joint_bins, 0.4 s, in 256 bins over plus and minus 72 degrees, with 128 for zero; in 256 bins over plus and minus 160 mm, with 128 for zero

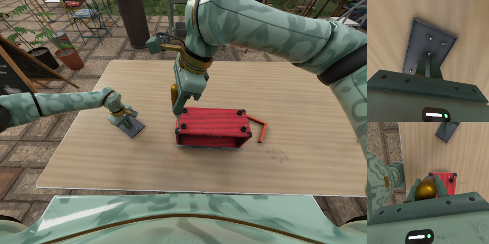R joints 97 22 -77 112 128 -99 22, 380 22 321, -5 34 -94, 99 16 0, 34. L joints 81 47 -108 85 -120 71 -95, 489 300 18, 0 0 -100, -88 48 0, 11. Torso joints 328. Base. Head 0 57. Camera 140 0 590, 54 0 -84, 0 -100 0

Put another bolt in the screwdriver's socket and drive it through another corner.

128 128 128 128 128 128 128 55 127 127 128 126 128 127 128 26 128 128 128 128 128 128
